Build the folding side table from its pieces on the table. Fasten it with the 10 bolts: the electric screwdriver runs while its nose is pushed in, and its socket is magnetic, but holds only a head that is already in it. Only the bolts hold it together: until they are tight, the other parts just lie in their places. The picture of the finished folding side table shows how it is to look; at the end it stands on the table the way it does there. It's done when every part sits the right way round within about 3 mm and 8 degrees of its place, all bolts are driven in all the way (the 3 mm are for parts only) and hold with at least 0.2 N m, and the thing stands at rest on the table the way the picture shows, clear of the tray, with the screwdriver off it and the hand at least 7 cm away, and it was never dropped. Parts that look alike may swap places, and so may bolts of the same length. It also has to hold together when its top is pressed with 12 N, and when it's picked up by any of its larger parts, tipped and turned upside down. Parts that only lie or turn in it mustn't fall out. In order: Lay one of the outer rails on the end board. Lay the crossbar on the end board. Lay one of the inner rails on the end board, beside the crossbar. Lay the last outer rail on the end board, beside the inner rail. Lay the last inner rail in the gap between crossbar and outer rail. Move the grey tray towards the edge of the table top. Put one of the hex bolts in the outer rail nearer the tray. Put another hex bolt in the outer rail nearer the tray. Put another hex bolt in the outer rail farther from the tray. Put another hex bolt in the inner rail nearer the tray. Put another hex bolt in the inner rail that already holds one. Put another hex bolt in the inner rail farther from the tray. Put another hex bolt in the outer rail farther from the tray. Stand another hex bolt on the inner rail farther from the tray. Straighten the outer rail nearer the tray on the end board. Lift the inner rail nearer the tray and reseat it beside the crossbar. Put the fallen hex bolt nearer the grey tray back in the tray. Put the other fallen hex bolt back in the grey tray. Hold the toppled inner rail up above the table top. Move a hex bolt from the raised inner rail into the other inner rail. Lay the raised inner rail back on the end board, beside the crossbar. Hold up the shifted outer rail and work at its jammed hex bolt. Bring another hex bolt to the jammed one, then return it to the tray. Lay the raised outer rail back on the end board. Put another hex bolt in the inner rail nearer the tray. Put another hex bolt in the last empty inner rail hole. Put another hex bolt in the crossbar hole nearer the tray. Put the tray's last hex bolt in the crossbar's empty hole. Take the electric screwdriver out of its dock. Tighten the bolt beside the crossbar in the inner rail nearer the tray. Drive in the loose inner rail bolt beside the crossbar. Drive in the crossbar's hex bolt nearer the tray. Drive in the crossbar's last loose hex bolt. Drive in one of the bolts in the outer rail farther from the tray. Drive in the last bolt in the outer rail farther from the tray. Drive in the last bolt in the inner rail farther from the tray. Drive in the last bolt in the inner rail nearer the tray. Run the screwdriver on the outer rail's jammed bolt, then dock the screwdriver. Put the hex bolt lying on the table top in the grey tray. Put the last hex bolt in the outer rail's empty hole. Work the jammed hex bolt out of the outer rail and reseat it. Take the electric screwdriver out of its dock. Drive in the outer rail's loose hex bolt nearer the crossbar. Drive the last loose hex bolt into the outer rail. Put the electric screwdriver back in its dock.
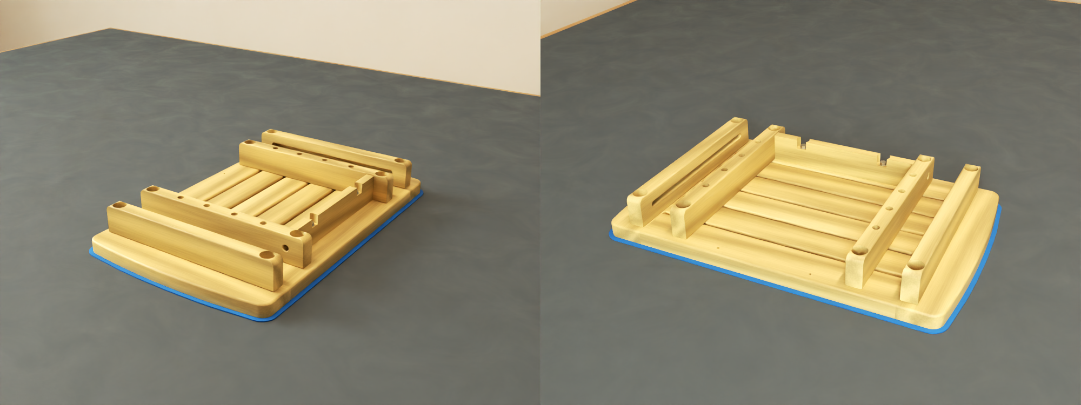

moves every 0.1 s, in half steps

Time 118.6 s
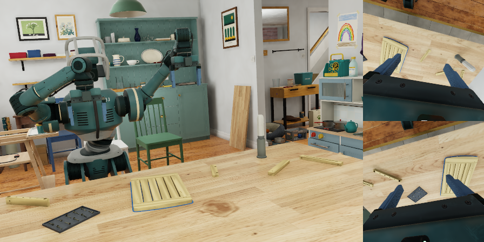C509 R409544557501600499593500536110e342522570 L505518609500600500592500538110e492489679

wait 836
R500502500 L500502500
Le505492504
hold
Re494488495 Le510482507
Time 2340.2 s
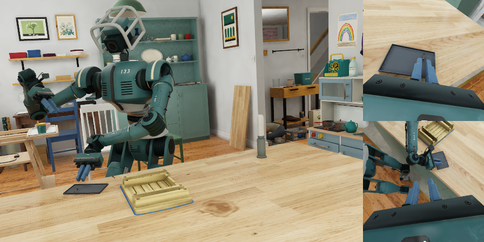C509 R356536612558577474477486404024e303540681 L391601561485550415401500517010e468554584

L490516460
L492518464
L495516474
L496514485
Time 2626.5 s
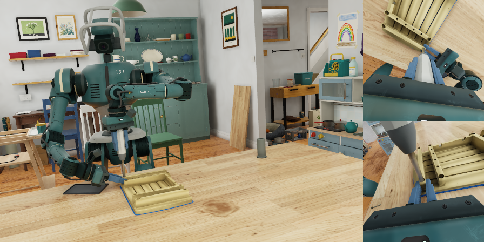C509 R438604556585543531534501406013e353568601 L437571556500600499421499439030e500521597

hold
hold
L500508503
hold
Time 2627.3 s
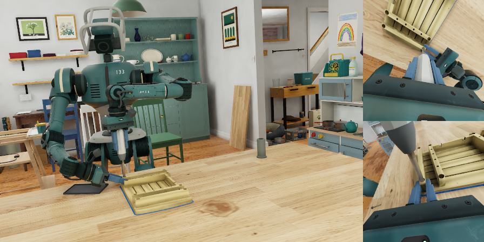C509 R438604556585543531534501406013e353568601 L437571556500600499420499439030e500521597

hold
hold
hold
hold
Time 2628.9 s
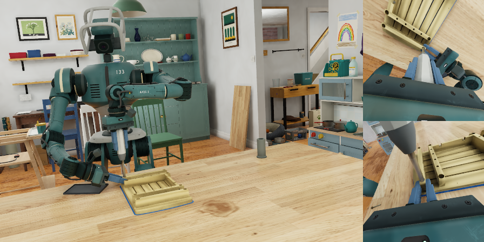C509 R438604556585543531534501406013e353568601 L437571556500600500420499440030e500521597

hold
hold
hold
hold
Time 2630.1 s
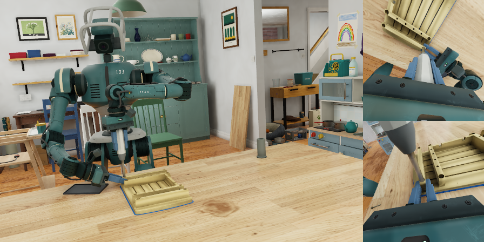C509 R438604556585543531534501406013e353568601 L437571556500600500420500440030e500521597

L502510501
L502508501
hold
hold
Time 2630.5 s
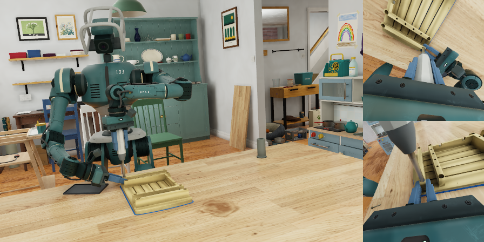C509 R438604556585543531534501406013e353568601 L437571556499600500420499440030e500522597

hold
hold
hold
hold
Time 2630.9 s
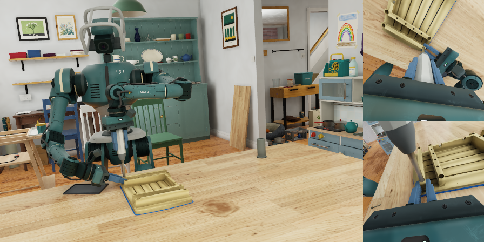C509 R438604556585543531534501406013e353568601 L437571556500600500420500440030e500521597

hold
hold
hold
hold
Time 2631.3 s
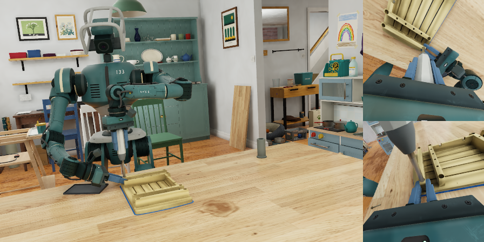C509 R438604556585543531534501406013e353568601 L437571556499600500420499440030e500522597

hold
hold
hold
hold
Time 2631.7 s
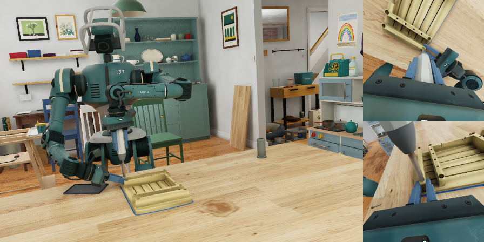C509 R438604556585543531534501406013e353568601 L437571556500600500420500440030e500521597

hold
hold
hold
hold
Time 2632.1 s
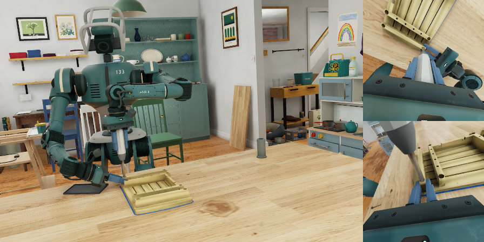C509 R438604556585543531534501406013e353568601 L437571556499600499420499440030e500522597

hold
hold
hold
hold
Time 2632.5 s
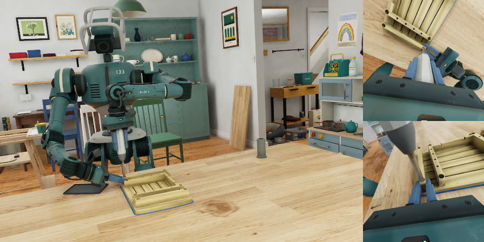C509 R438604556585543531534501406013e353568601 L437571556499600500420500440030e500521597

hold
hold
hold
hold
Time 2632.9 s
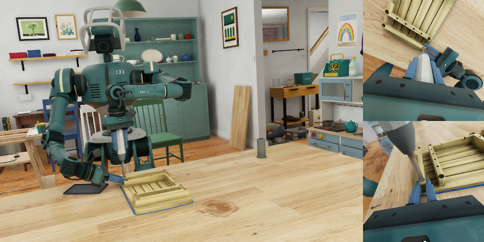C509 R438604556585543531534501406013e353568601 L437571556500600500420500440030e500521597

hold
hold
hold
hold
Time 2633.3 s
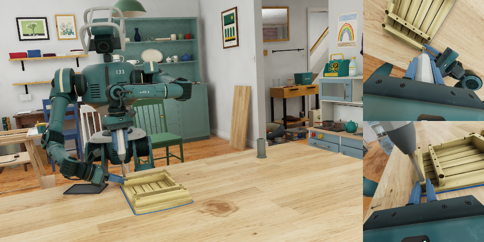C509 R438604556585543531534501406013e353568601 L437571556500600500420500440030e500522597

hold
hold
hold
hold
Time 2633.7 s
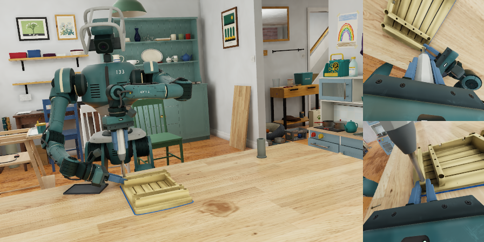C509 R438604556585543531534501406013e353568601 L437571556499600500420499440030e500522598

hold
hold
hold
L503510502
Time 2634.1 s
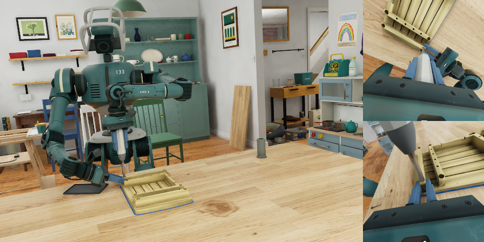C509 R438604556585543531534501406013e353568601 L437571556499600499420499440030e500522597

L502508501
hold
hold
hold
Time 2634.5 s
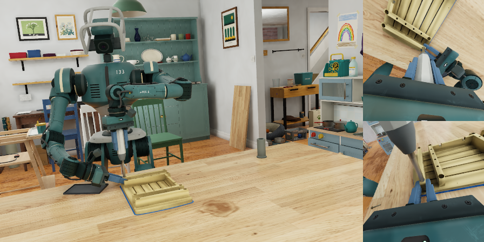C509 R438604556585543531534501406013e353568601 L437571556499600500420499440030e500522597

hold
hold
hold
hold
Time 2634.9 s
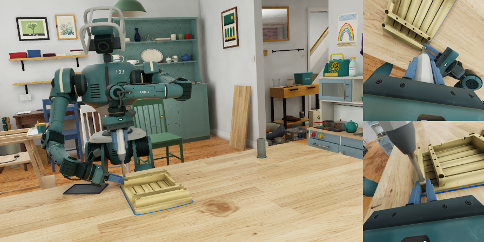C509 R438604556585543531534501406013e353568601 L437571556499600500420499440030e500521597

hold
hold
hold
hold
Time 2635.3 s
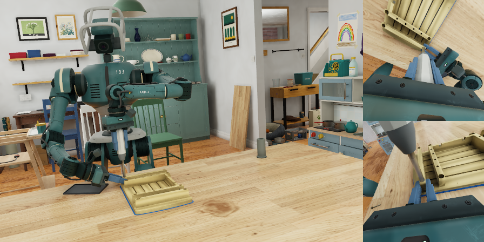C509 R438604556585543531534501406013e353568601 L437571556499600500420499440029e500521597

hold
hold
hold
hold
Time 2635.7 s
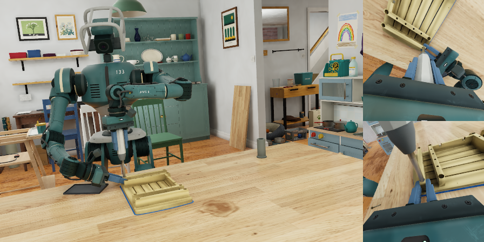C509 R438604556585543531534501406013e353568601 L437571556499600500420499440030e500522597

hold
hold
hold
hold
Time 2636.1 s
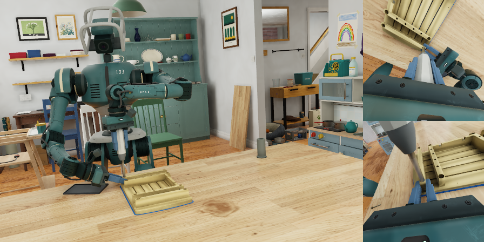C509 R438604556585543531534501406013e353568601 L437571556499600500420499440030e500522597

hold
hold
hold
hold
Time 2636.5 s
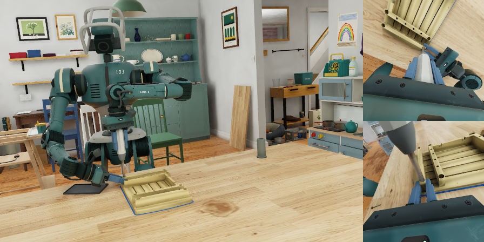C509 R438604556585543531534502406013e353568601 L437571556499600500420499440030e500522597

hold
hold
hold
hold
